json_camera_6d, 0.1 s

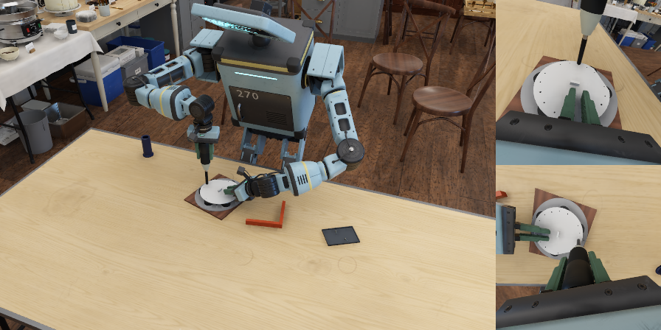R -162 -35 1638, 0 81 59, -99 -7 9, 38. L -74 97 1671, -70 11 71, 59 -47 66, 12. Base. Camera 1090, 0 -81 -58
{"right": {"position": [-0.162, -0.035, 1.638], "rotation": [-0.115, 0.586, -0.802, -0.993, -0.070, 0.091], "gripper": 0.038}, "left": {"position": [-0.074, 0.097, 1.671], "rotation": [-0.399, -0.879, -0.262, 0.592, -0.465, 0.658], "gripper": 0.012}, "base": [0.000, 0.000, 0.000]}

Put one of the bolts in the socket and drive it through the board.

{"right": {"position": [-0.162, -0.031, 1.642], "rotation": [-0.115, 0.581, -0.806, -0.993, -0.068, 0.093], "gripper": 0.020}, "left": {"position": [-0.074, 0.098, 1.671], "rotation": [-0.401, -0.878, -0.260, 0.593, -0.465, 0.657], "gripper": 0.012}, "base": [0.000, 0.000, 0.000]}
